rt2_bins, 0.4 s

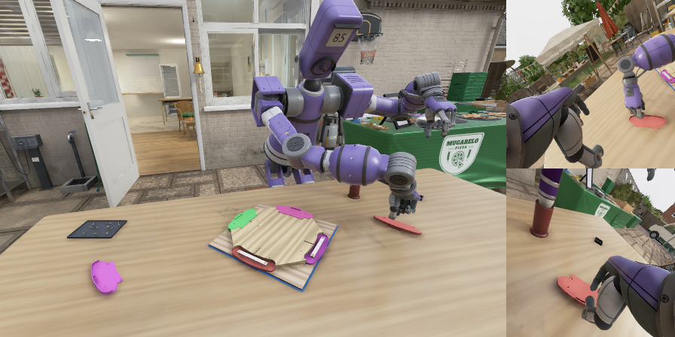R 525 111 37, 2 -2 -100, -43 90 -3, 4, tips 18 33 107, 18 61 107, 7 43 74, -10 40 66. L 428 303 272, 24 -9 -97, -91 32 -26, 41, tips 15 -8 118, 15 -86 119, 6 -43 74, -10 -40 66. Base. Camera 1043 -462 464, -91 19 -36, 22 98 -3

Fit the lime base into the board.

0 124 124 109 130 128 130 244 128 128 128 128 128 128 128 128 128 128 128 128 128 128 128 128 128 128 145 128 128 128 128 128 128 128 128 128 128 128 128 128 128 128
